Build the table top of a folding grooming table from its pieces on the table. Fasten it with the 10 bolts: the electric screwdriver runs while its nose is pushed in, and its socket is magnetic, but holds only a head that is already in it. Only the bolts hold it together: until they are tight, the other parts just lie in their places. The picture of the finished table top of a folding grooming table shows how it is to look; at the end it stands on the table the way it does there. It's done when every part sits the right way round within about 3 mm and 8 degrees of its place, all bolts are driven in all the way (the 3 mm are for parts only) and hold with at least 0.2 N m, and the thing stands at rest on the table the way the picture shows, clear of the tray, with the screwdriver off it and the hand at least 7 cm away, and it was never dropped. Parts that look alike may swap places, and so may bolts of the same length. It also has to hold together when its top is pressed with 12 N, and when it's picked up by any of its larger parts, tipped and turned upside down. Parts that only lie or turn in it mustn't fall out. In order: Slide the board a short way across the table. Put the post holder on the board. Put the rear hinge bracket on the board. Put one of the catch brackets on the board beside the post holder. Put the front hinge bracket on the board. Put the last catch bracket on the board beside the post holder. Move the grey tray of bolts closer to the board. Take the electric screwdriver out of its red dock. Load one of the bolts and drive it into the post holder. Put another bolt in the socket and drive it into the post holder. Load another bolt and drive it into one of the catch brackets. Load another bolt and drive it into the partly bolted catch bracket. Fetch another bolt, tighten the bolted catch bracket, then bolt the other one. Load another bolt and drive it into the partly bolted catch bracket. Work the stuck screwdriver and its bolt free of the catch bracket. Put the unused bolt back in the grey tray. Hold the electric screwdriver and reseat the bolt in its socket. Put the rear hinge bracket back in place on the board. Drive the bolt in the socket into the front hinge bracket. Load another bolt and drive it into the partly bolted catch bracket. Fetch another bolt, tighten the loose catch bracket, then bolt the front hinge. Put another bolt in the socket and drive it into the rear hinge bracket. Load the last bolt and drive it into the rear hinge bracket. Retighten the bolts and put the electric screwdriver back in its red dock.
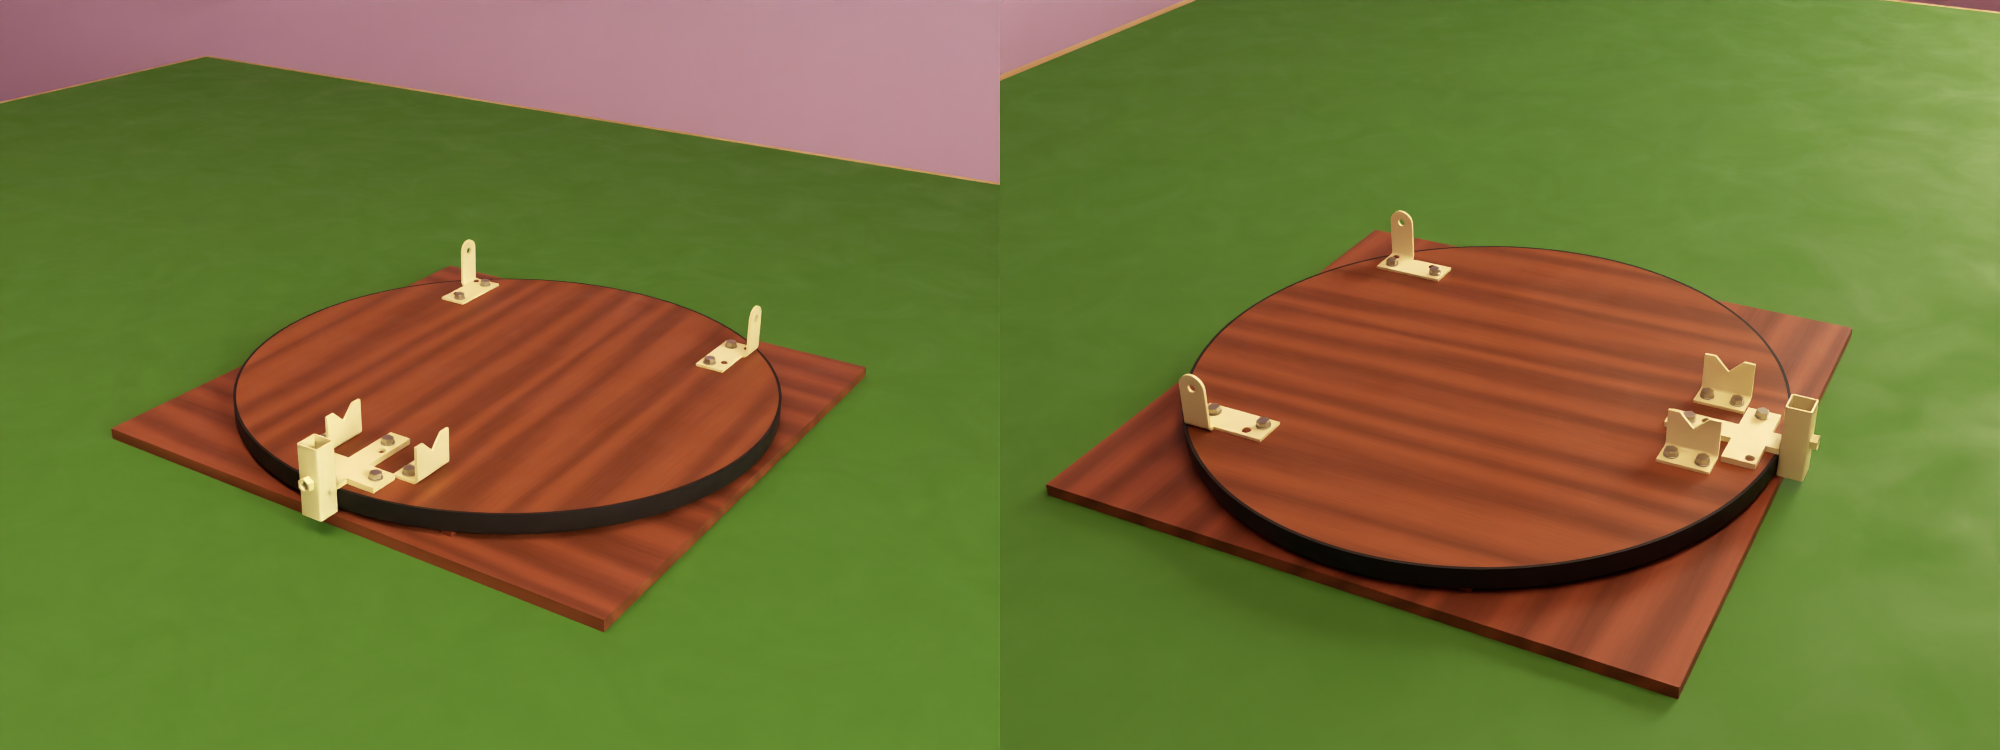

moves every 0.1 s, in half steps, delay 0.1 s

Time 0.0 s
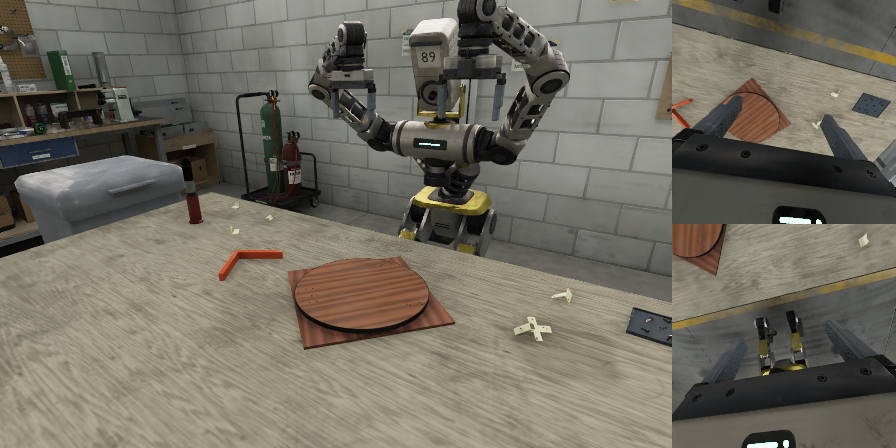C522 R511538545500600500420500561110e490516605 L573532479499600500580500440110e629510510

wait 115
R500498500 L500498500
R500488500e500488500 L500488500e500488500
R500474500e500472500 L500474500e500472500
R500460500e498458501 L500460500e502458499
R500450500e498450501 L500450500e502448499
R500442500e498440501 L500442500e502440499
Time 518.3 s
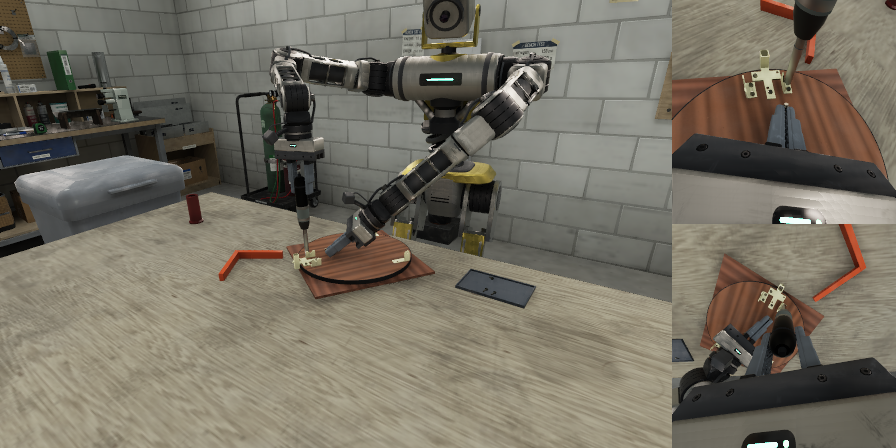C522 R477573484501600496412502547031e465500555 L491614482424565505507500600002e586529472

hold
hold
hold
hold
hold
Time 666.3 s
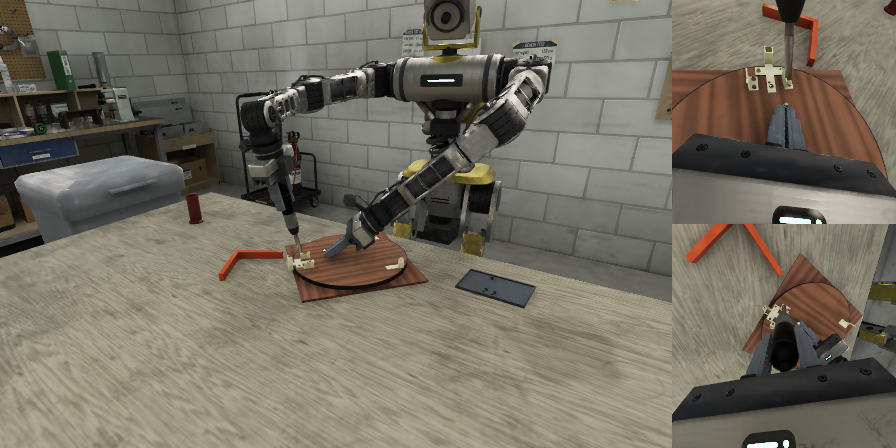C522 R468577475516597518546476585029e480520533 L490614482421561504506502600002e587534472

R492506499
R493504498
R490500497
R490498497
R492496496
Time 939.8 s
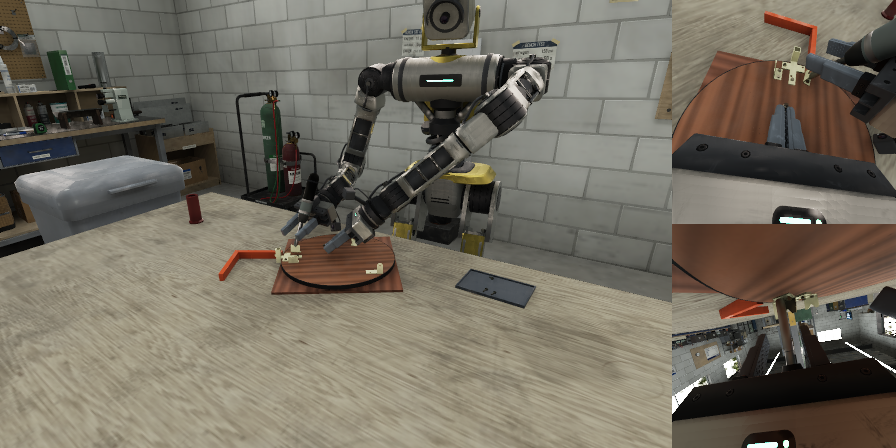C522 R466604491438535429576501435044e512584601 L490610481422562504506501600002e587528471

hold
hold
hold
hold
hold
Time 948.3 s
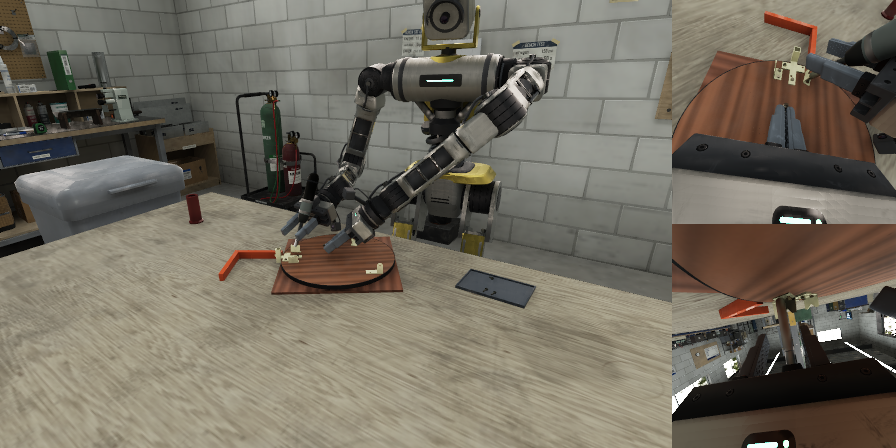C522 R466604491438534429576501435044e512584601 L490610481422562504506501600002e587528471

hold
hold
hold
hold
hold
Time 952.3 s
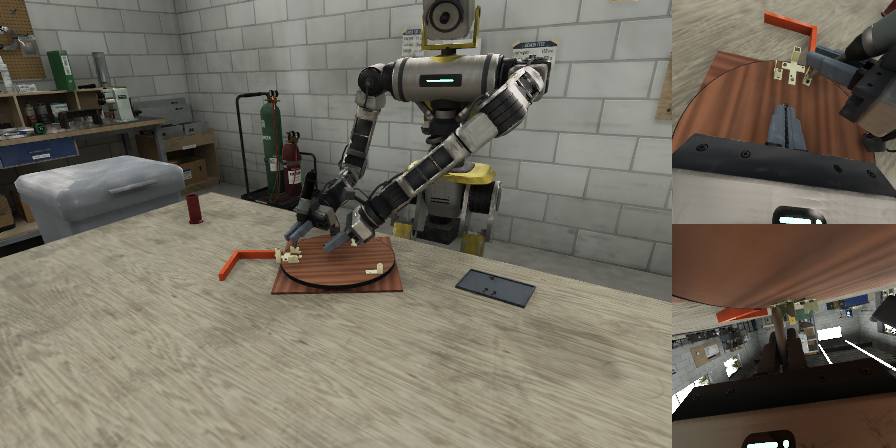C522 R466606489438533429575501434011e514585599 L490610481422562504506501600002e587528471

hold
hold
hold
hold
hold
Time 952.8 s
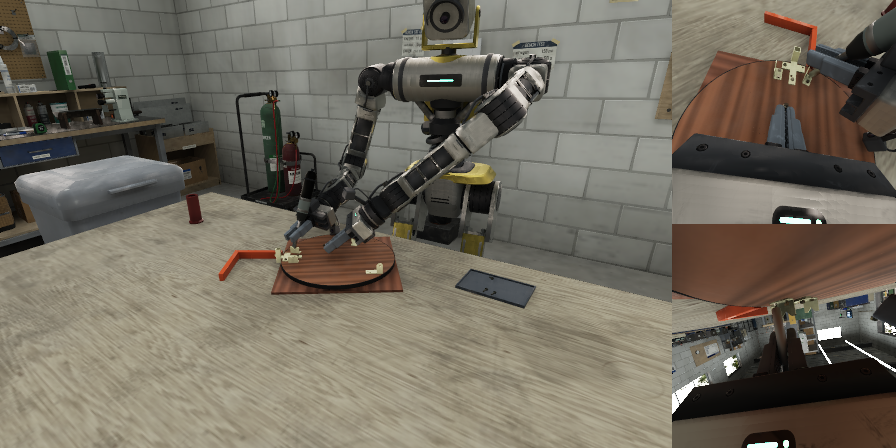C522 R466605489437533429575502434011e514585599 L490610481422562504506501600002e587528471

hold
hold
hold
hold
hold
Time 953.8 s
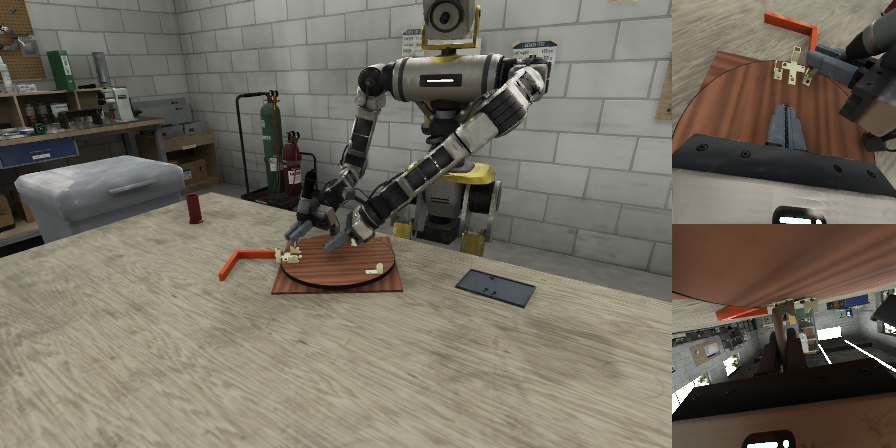C522 R466605489437533429575502434011e514585599 L490610481422562504506501600002e587528471

hold
hold
hold
hold
hold
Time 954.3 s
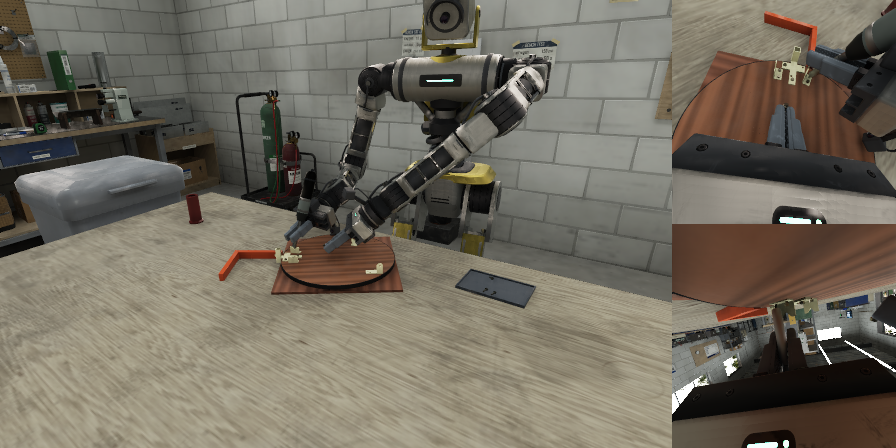C522 R466605489438533429575502434011e514585599 L490610481422562504506501600002e587528471

hold
R503506500502500496500
R500506500504500495500
R500506497506500495500
R500506497507500492500
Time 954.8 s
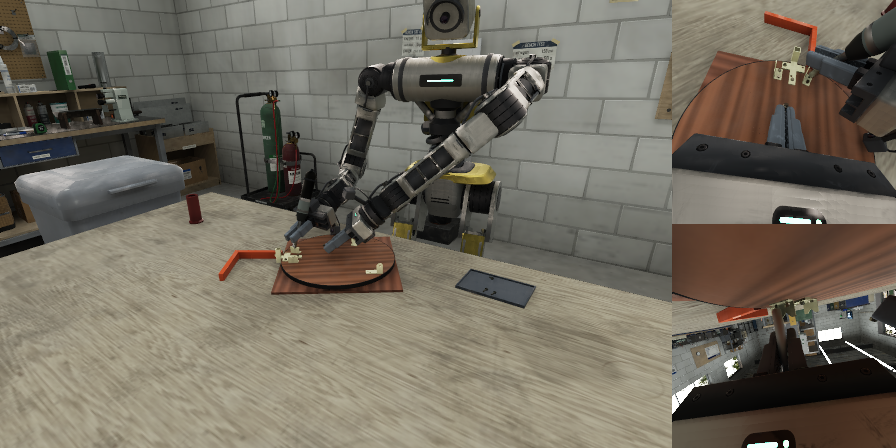C522 R466606489438534429575501434011e513585599 L490610481422562504506501600002e587528471

R500506497509500491500
R498506497512498489500
R498506497512498489500
R500506497512500489500
R500506497512500489500
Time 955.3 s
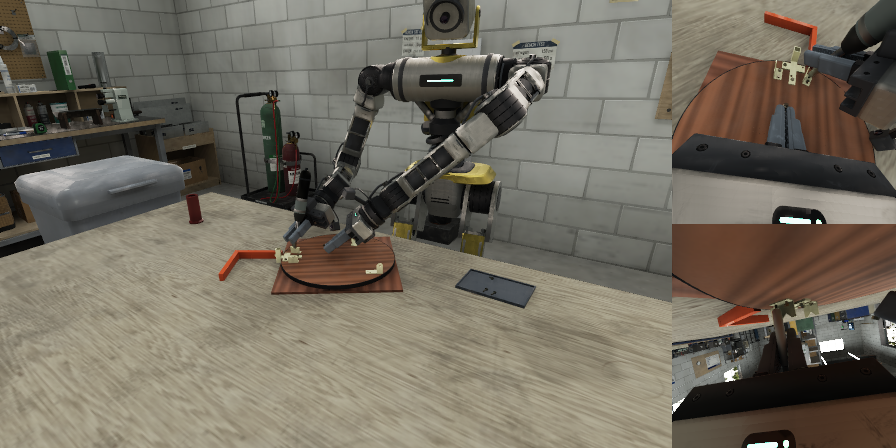C522 R465606488441544432576501435011e507583597 L490610481422562504506501600002e587528471

R498506497510500490500
R498504497510500490500
R498504497510500490500
R499504496512500489500
R499504496512500489500
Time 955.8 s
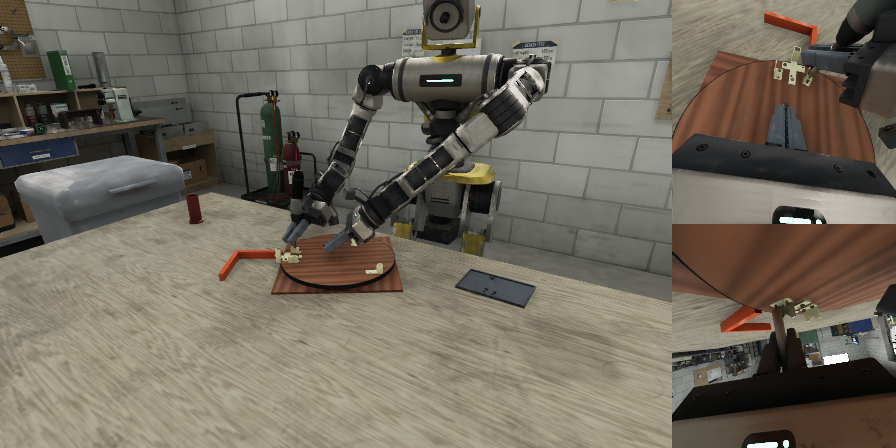C522 R464607488445555437576501435011e502582594 L490610481422562504506501600002e587528471

R499502496510498490500
R499502496507500490500
R499502496509500491500
R499502496510500490500e493498480
R499502496510500490500
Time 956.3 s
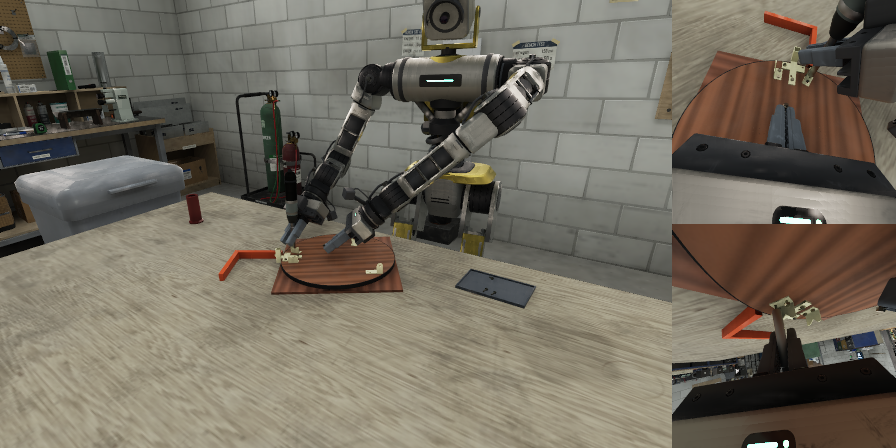C522 R464608487450566443576501435011e498580589 L490610481422562504506501600002e587528471

R499500498509500491500
R500500497505500494500
R500498497504500495500
R500498497502500496500
hold
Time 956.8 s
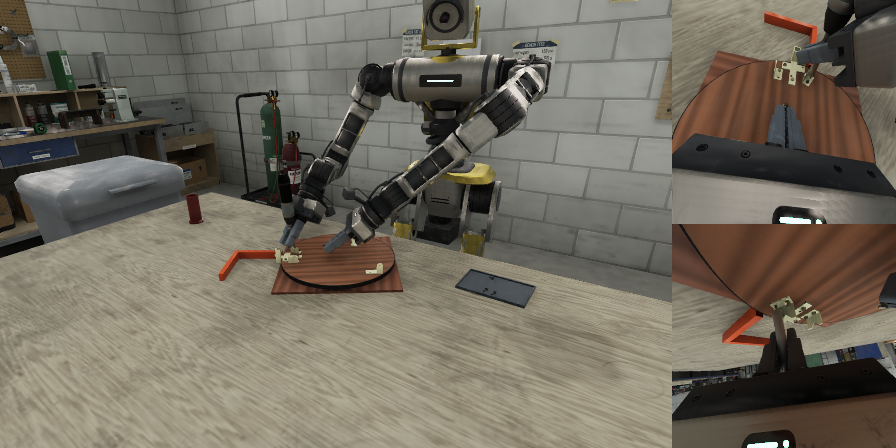C522 R463608487455573449576501435011e496579585 L490610481422563504506501600002e587528471

hold
hold
hold
hold
hold
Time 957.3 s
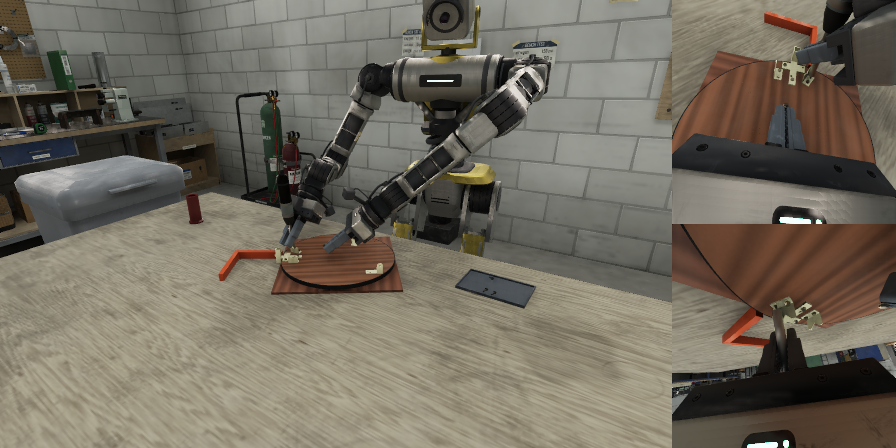C522 R463609486455574449576501435011e496579585 L490610481422562504506501600002e587528471

hold
hold
hold
hold
hold
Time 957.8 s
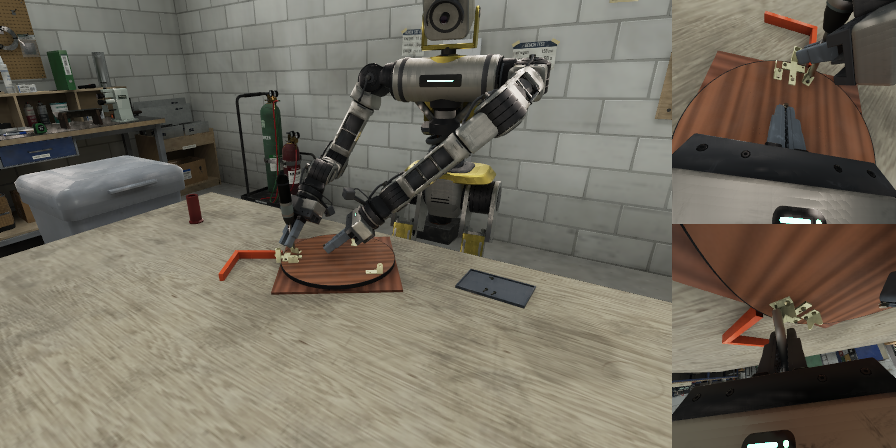C522 R463609486455574449576501435011e496579585 L490610481422563504506501600002e587528471

hold
hold
hold
hold
hold
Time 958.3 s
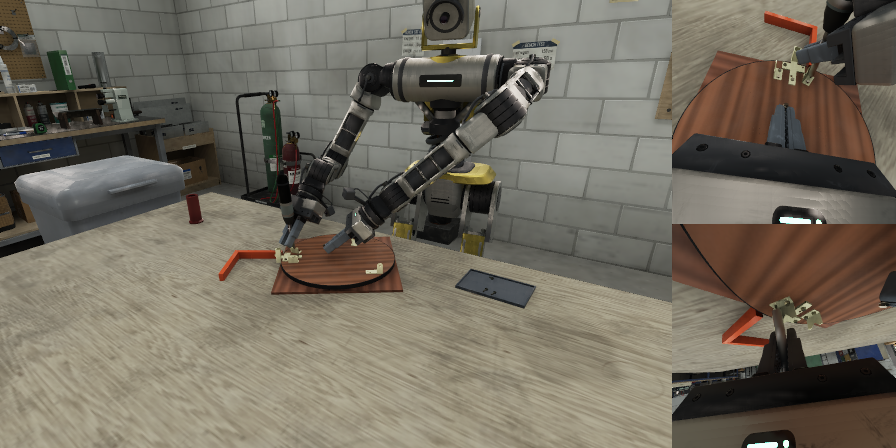C522 R463608486455574449576501435011e496579585 L490610481422563504506501600002e587528471

hold
hold
hold
hold
hold
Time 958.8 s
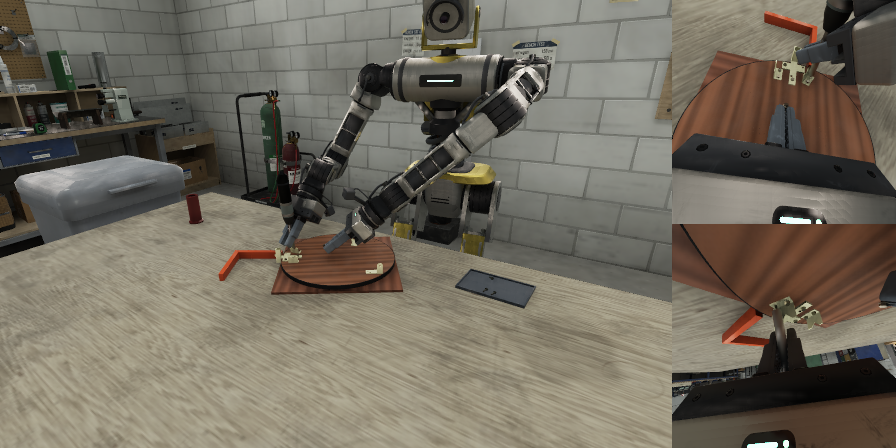C522 R463608486455574449576501435011e496579585 L490610481422563504506501600002e587528471

hold
hold
hold
hold
hold
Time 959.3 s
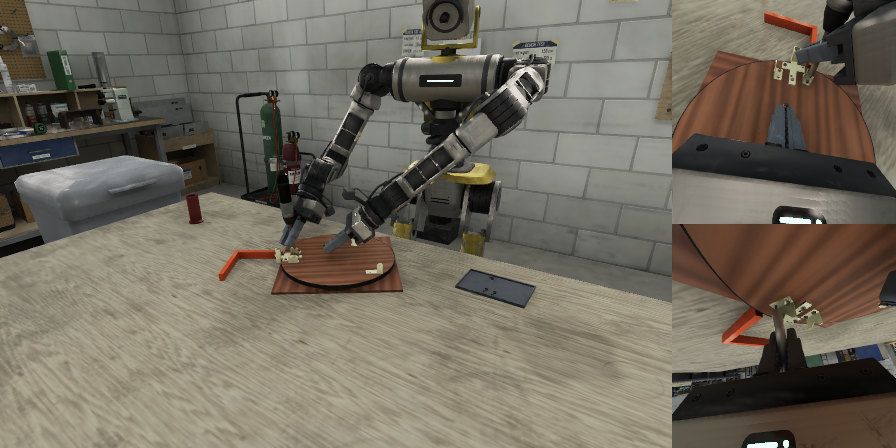C522 R463608486455574449576501435011e496579585 L490610481422563504506501600002e587528471

hold
hold
hold
hold
hold
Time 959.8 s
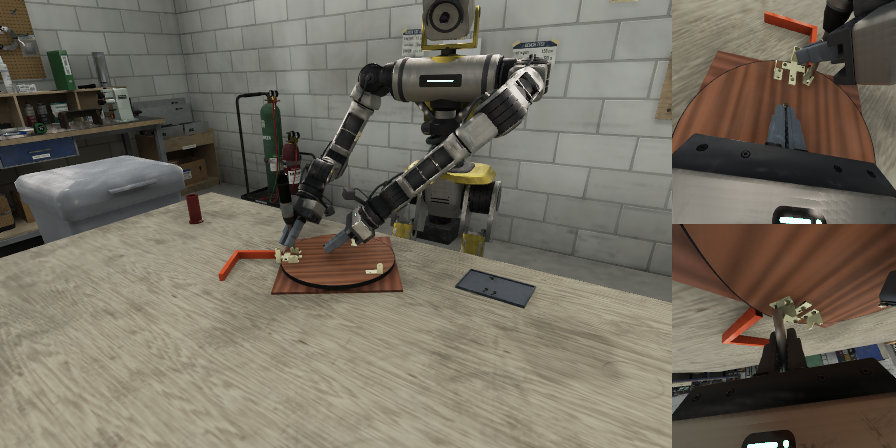C522 R463608486455573449576501435011e496579585 L490610481422563504506501600002e587528471

hold
hold
hold
hold
hold
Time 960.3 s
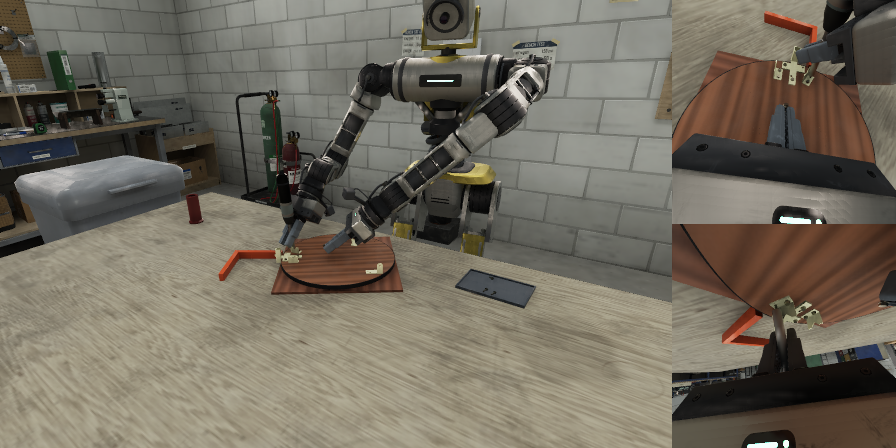C522 R463608486455574449576501435011e496579585 L490610481422563504506501600002e587528471

hold
hold
hold
hold
hold
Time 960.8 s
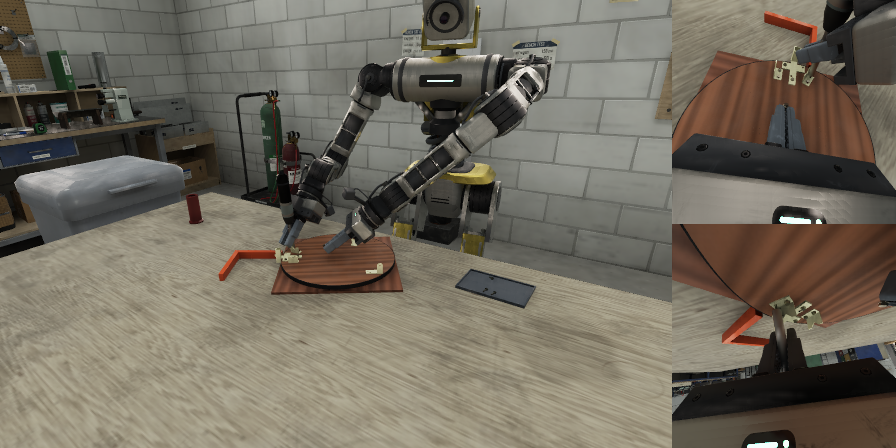C522 R463608486455573449576501435011e496579585 L490610481422563504506501600002e587528471

hold
hold
hold
hold
hold
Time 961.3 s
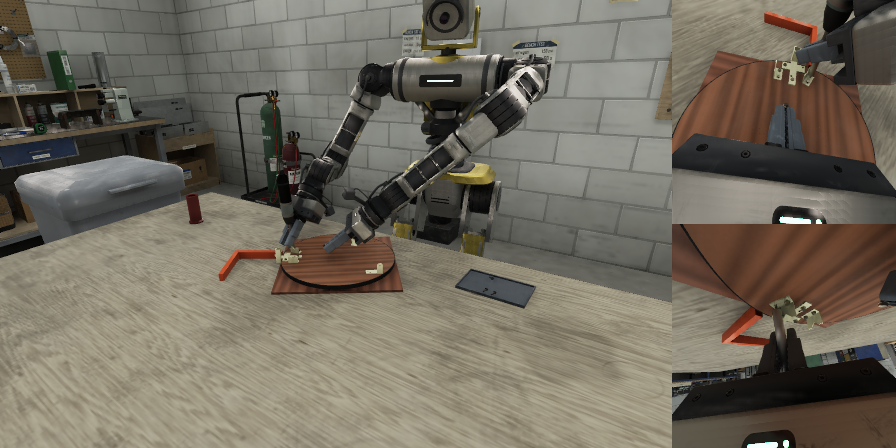C522 R463608486455573449576501435011e496579585 L490610481422563504506501600002e587528471

hold
hold
hold
R502496499
R502494499
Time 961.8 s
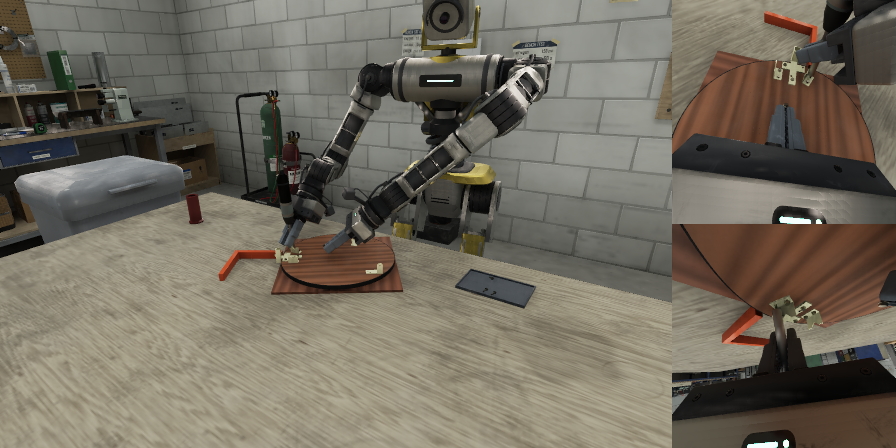C522 R463608486455573449576501435011e496579585 L490610481422563504506501600002e587528471

R502492499
R498492501
R498492501
R498490501
R498490501
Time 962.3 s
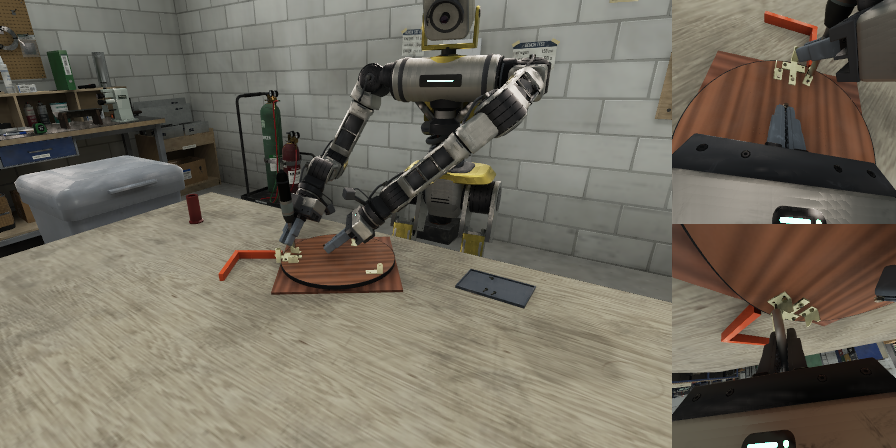C522 R463607486456574449576500435011e496579585 L490610480422562504506501600002e587528471

R498490501
R500492500
R500492500
hold
R501496502
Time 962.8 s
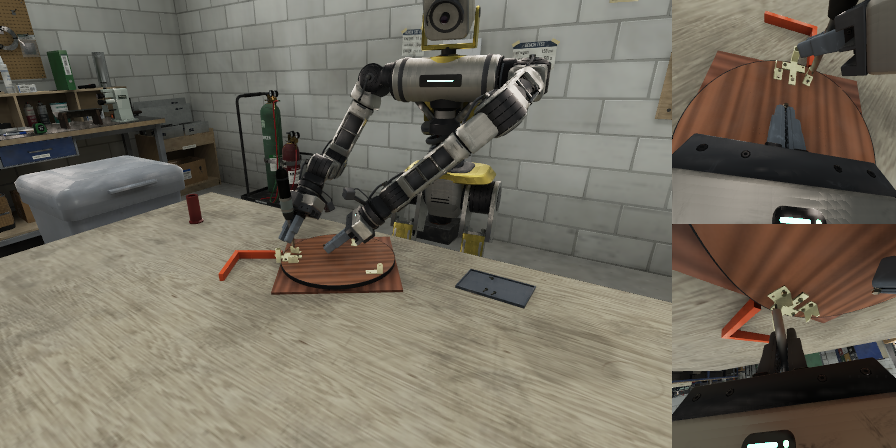C522 R463605486456574449576500435011e495579584 L490610480422562504506501600002e587528471

hold
hold
hold
hold
hold
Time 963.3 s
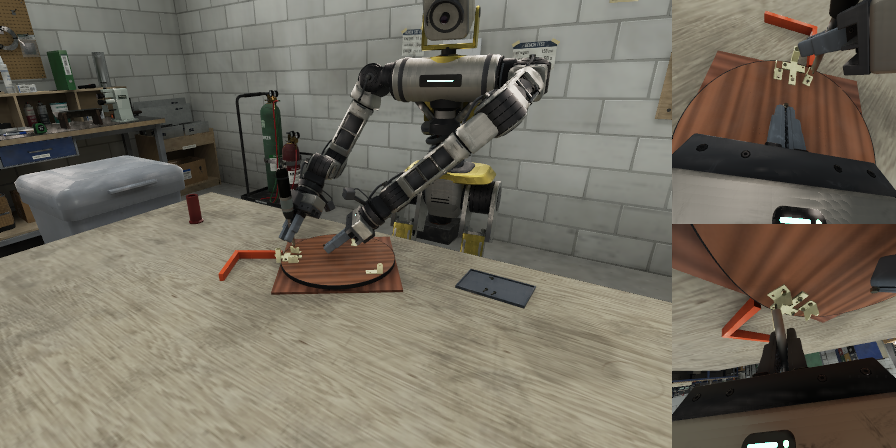C522 R463605486456574449576500435011e495579585 L490610480422562504506501600002e587528471

hold
hold
hold
hold
hold
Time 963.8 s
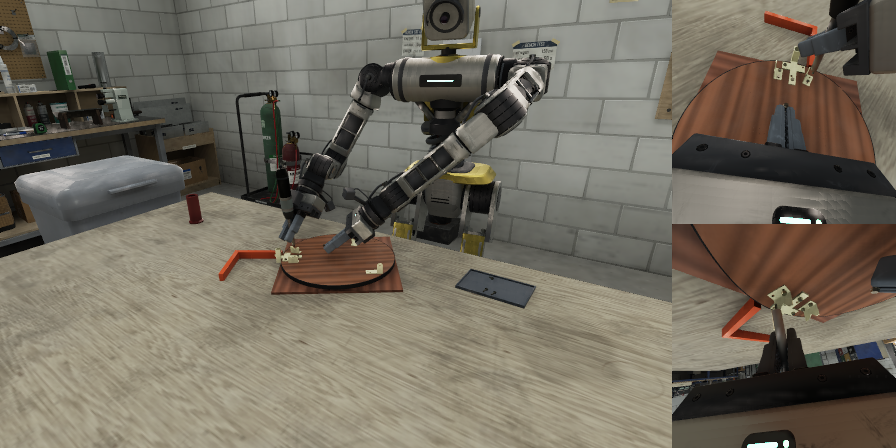C522 R463605486456574449576500435010e495579585 L490610480422562504506501600002e587528471

hold
hold
hold
hold
hold
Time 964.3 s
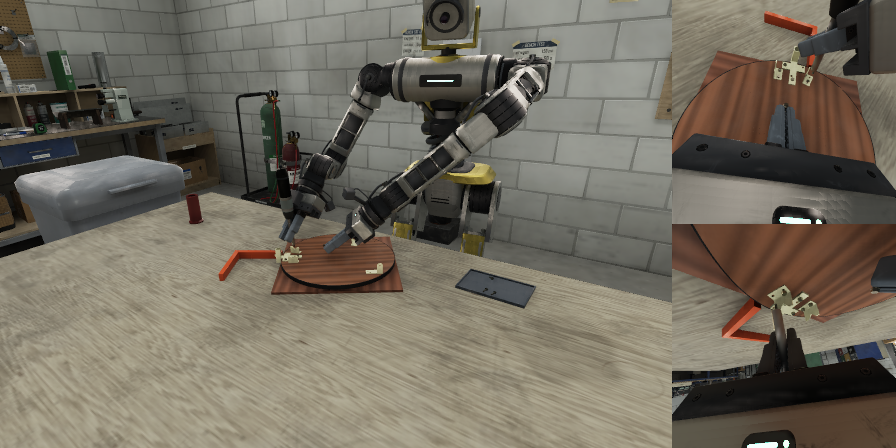C522 R463605486456574449576500435010e495579585 L490610481422562504506501600002e587528471

hold
hold
hold
hold
hold
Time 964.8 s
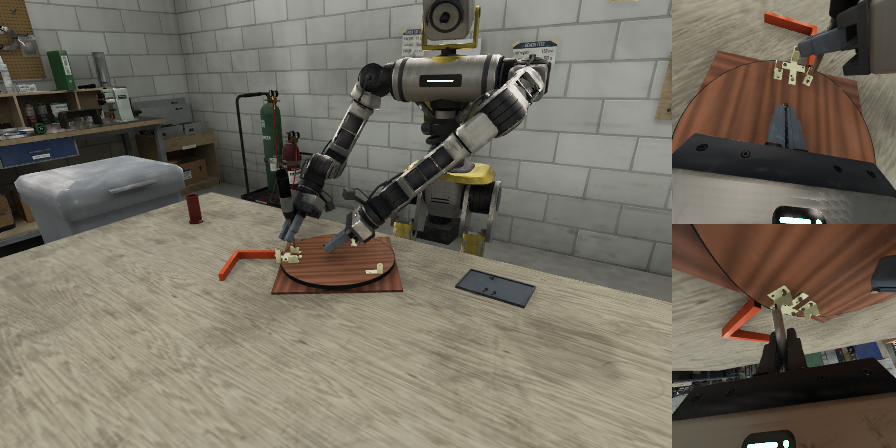C522 R463605486456574449576500435010e495579585 L490610480422562504506501600002e587528471

hold
hold
hold
hold
hold
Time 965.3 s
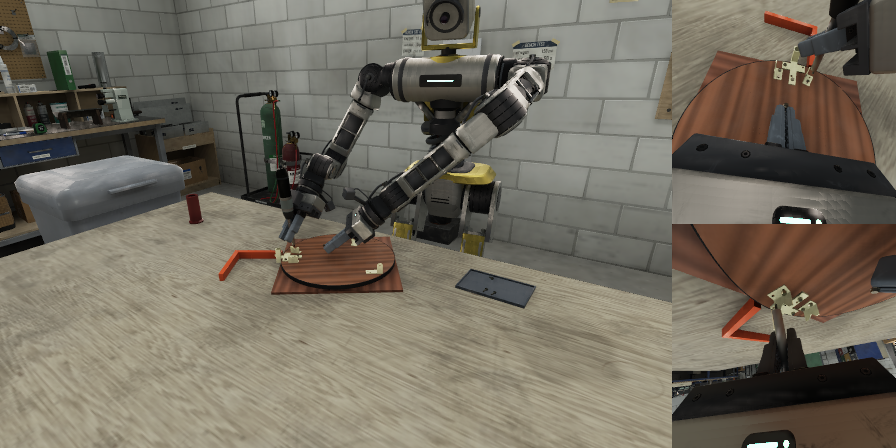C522 R463605486456574449576500435010e495579585 L490610480422562504506501600002e587528471

hold
hold
hold
hold
hold
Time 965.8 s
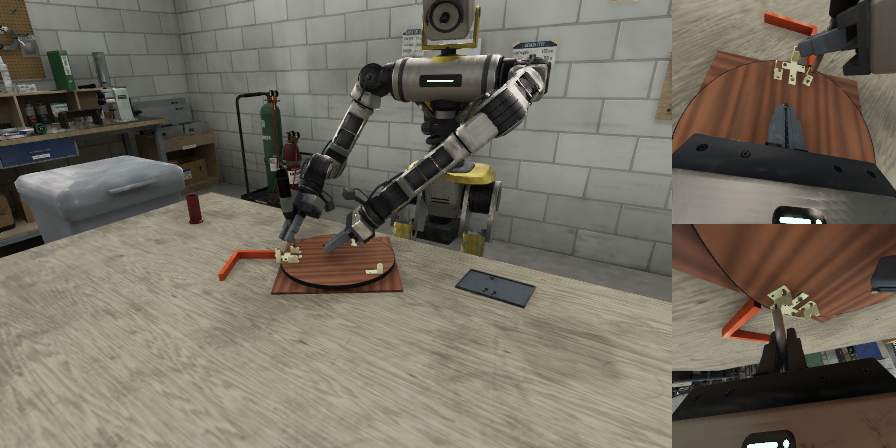C522 R463605486456574449576500435010e495579585 L490610480422562504506501600002e587528471

hold
hold
hold
hold
hold
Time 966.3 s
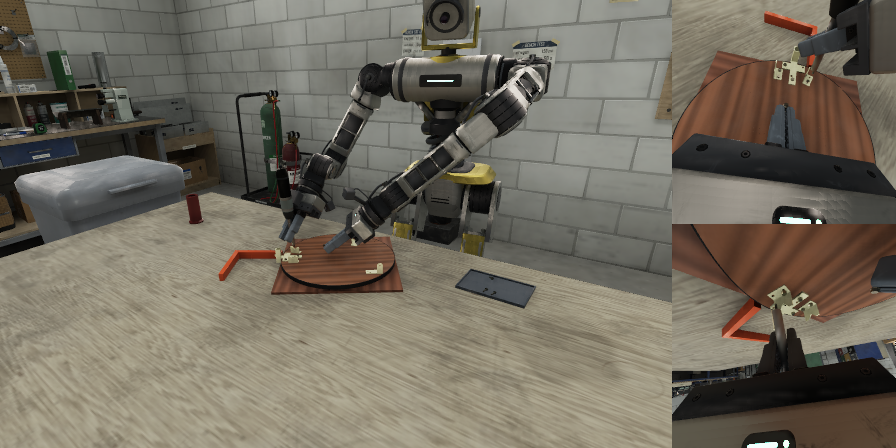C522 R463605486456574449576500435010e495579585 L490610480422562504506501600002e587528471

hold
hold
hold
hold
hold
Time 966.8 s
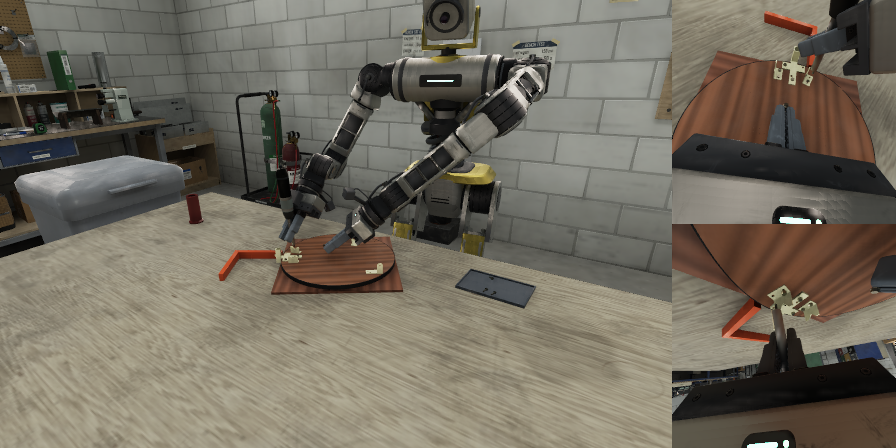C522 R463605486456574449576500435010e495579585 L490610480422562504506501600002e587528471

hold
hold
hold
hold
hold
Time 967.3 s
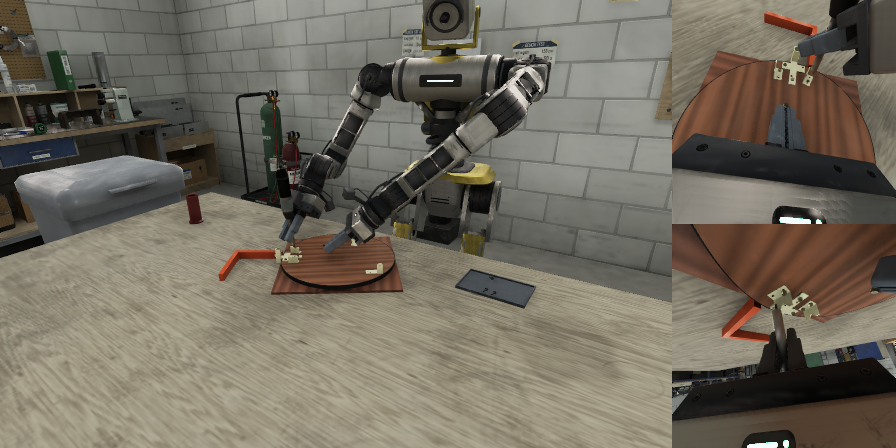C522 R463605486456574449576500435010e495579585 L490610480422562504506501600002e587528471

hold
hold
hold
hold
hold
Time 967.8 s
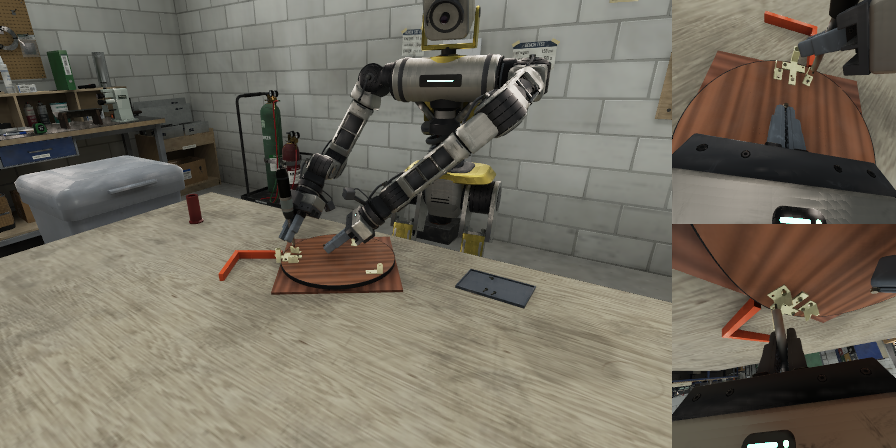C522 R463605486456574449576500435010e495579585 L490610480422562504506501600002e587528471

hold
hold
hold
hold
hold
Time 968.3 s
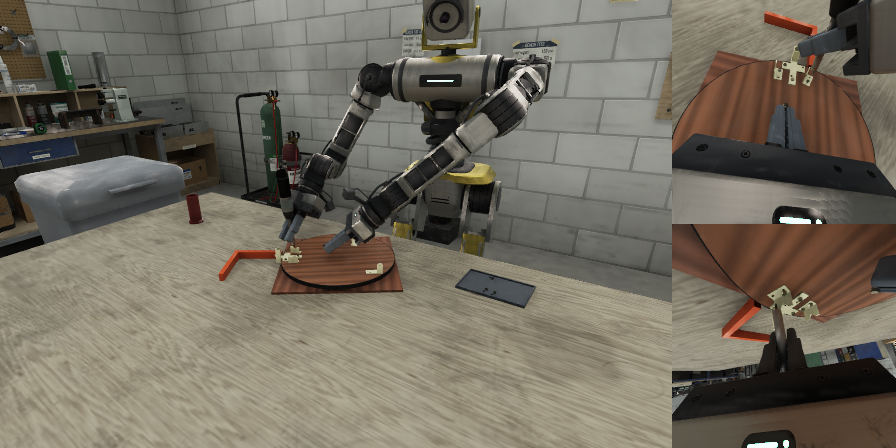C522 R463605486456574449576500435010e495579585 L490610480422562504506501600002e587528471

hold
hold
hold
hold
hold
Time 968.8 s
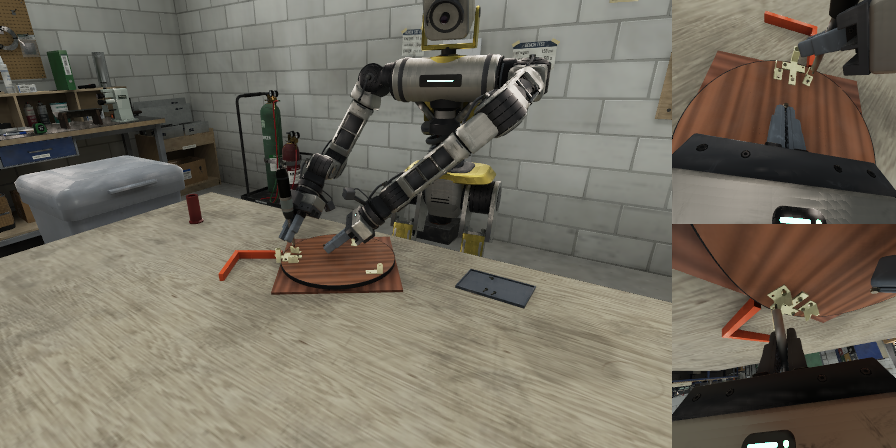C522 R463605486456574449576500435010e495579585 L490610480422562504506501600002e587528471

hold
hold
hold
hold
hold
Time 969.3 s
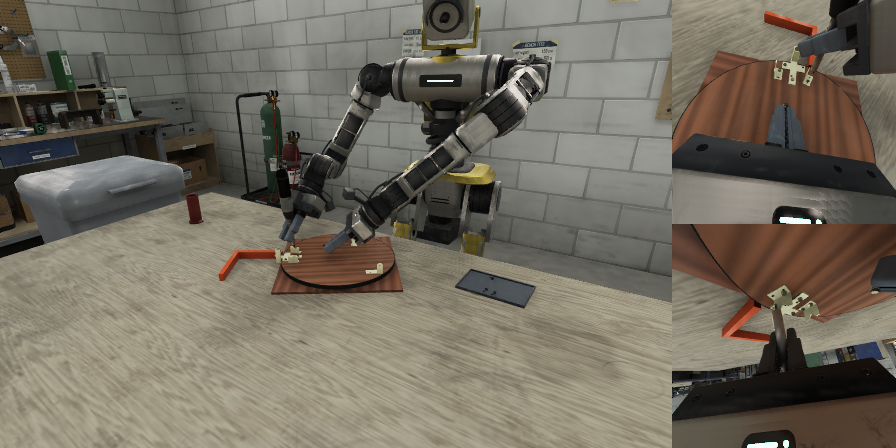C522 R463605486456574449576500435010e495579585 L490610480422562504506501600002e587528471

hold
hold
hold
hold
hold
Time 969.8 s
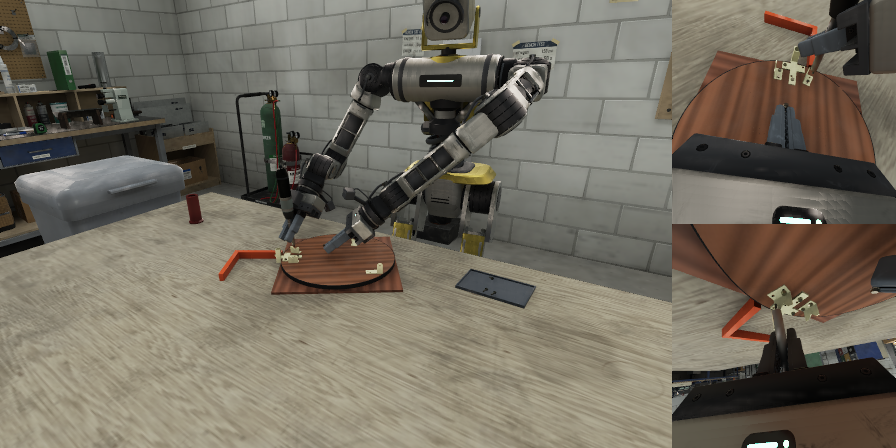C522 R463605486456574449576500435010e495579585 L490610481422562504506501600002e587528471

hold
hold
hold
hold
hold
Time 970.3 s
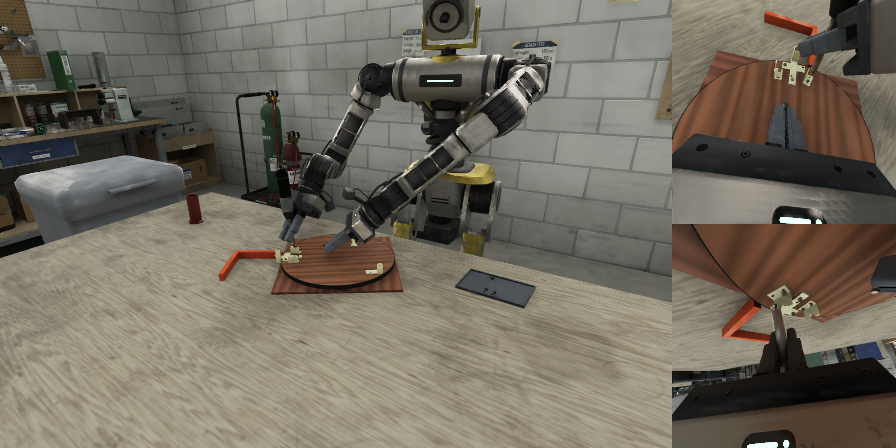C522 R463605486456574449576500435010e495579585 L490610480422562504506501600002e587528471

hold
hold
hold
hold
hold
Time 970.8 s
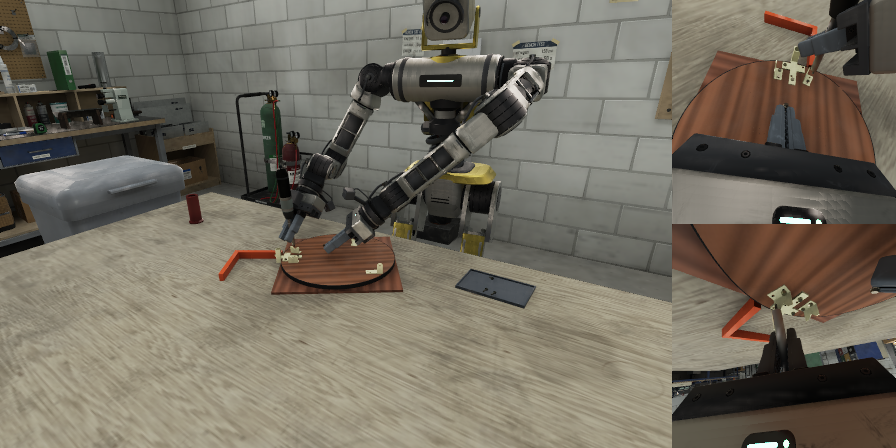C522 R463605486456574449576500435010e495579585 L490610480422562504506501600002e587528471

R500496500 L502498499
R500494500 L504492499
R498486501 L510484497
R500480500 L519474496
R500474500 L527464493
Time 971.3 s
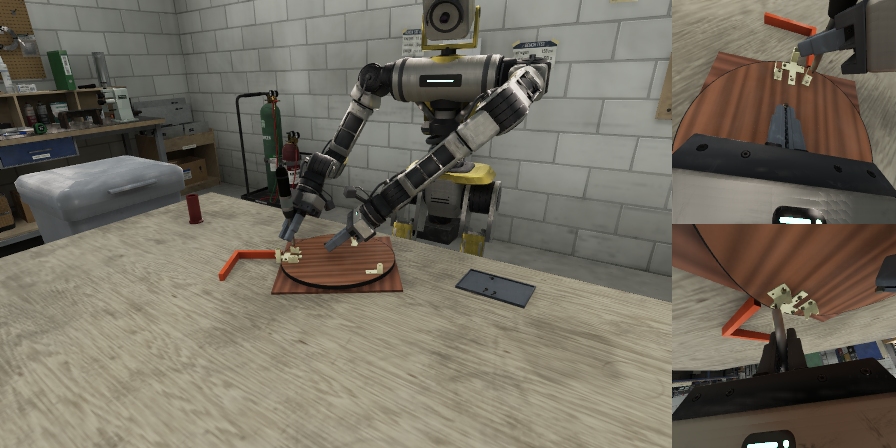C522 R463604486456574449576500435010e495578584 L491608480422562504506501600002e588526470

R502472499 L531460492
R502470499 L535460490
R502472499e500500493 L541462488
R500472500 L547464483
R502476499 L555466477
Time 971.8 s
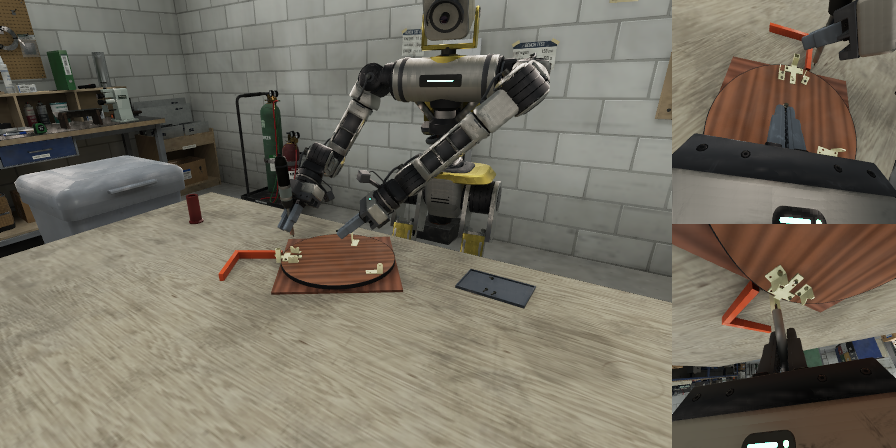C522 R463597486456573449576500435010e493578583 L500598478422562504506501600002e595515464

R500480500 L560468471
R500486500 L562468470
R500490500 L562468470
L560470471
L559470472
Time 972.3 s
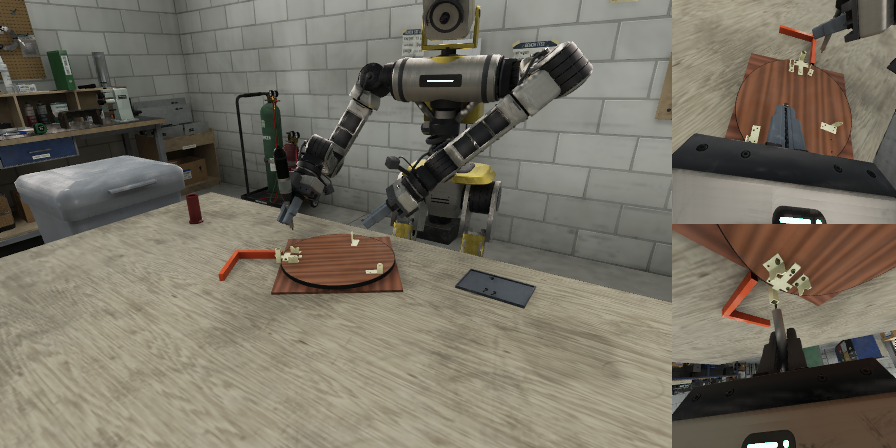C522 R463592486456574449576500435010e492577581 L515589470422562504506501600002e612507459

L556472474
L546476479
L533484484
L520490490
hold
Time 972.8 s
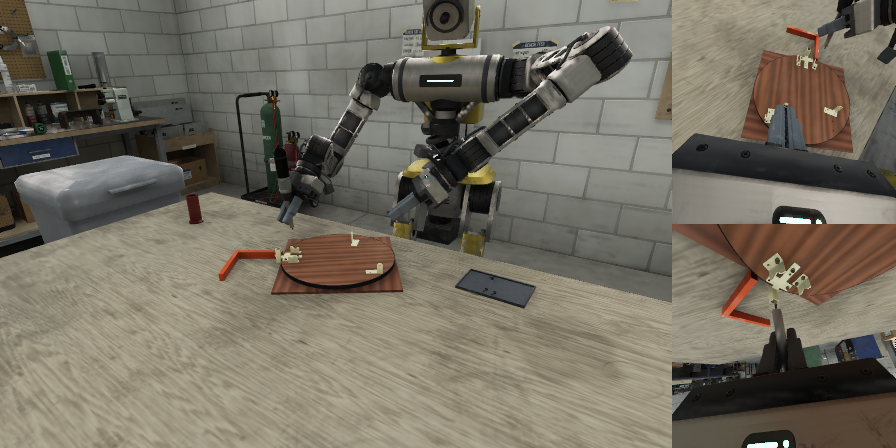C522 R463592486456574449576500435010e492577581 L529583464422562504506501600002e627502457

L502500499
hold
hold
hold
hold
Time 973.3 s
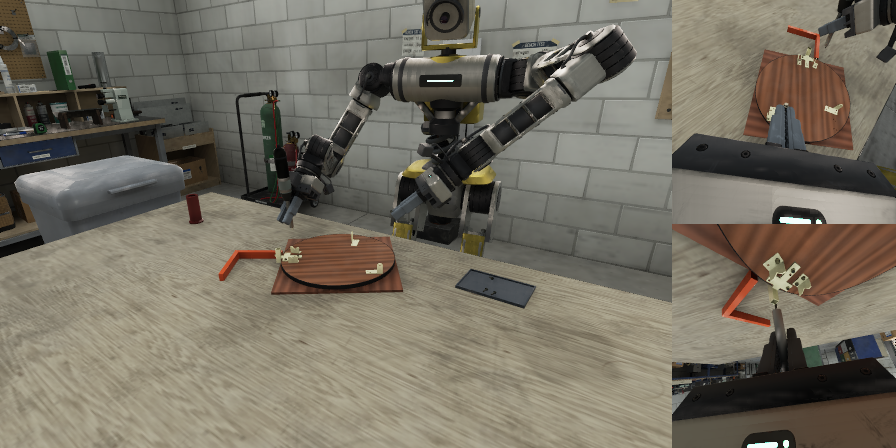C522 R463592486456574449576500435010e492577581 L530582463422563504506501600002e628501457

L501498504500502500500
L502496513499506496500
L504496519500508493500
L508496524499510488500
L513496528499514486500
